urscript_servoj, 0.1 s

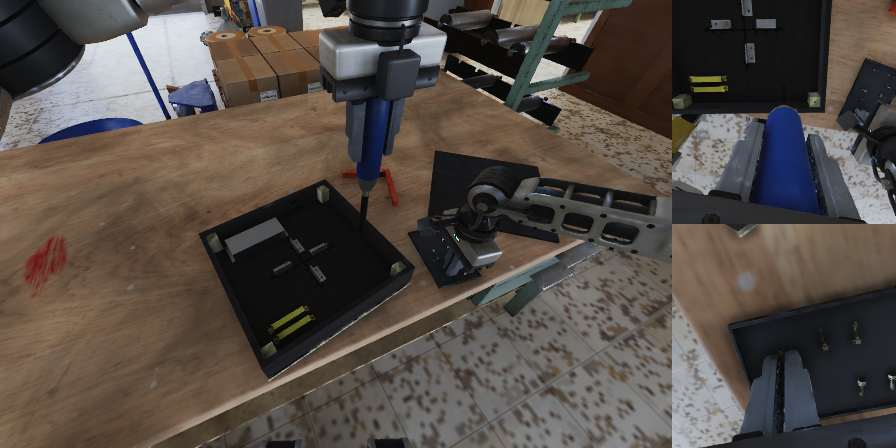R joints 64 50 -87 97 -109 76 -55, 434 -241 775, 0 0 -100, 97 25 0, 4. L joints 104 4 -83 79 -78 100 -83, 422 -48 1071, 0 1 -100, 34 -94 0, 31. Torso joints 396. Base. Head -1 48. Camera 119 -1 1267, 67 -1 -75, -1 -100 0
servoj([1.1221, 0.8731, -1.5150, 1.6904, -1.8962, 1.3201, -0.9677]) # right
rq_move(247) # right
servoj([1.8197, 0.0663, -1.4519, 1.3738, -1.3534, 1.7495, -1.4519]) # left
rq_move(182) # left
set_torso([0.396])
set_base([0.000, 0.000, 0.0000])
set_head([-0.0141, 0.8417])

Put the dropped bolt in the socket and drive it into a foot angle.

servoj([1.1215, 0.8657, -1.5158, 1.6950, -1.9002, 1.3230, -0.9562]) # right
rq_move(239) # right
servoj([1.8209, 0.0662, -1.4507, 1.3730, -1.3522, 1.7511, -1.4520]) # left
rq_move(254) # left
set_base([0.000, 0.000, 0.0004])
